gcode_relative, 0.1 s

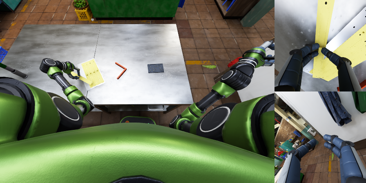R 455 -607 1188, 38 -92 -5, -75 -27 -61, 19, tips 0 -19 145, 12 17 146, -12 17 147. L 489 549 805, -1 -5 -100, 92 -39 1, 5, tips 0 11 145, 12 -11 146, -12 -11 146. Base. Camera 88 4 1539, 36 2 -93, 6 -100 0

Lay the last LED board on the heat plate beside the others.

T1 G91 G1 X0.0 Y0.0 Z0.0 A0.0 B0.0 C0.0 S18.9
T2 G91 G1 X13.8 Y1.8 Z2.0 A0.5 B-0.1 C-5.2 S1.7
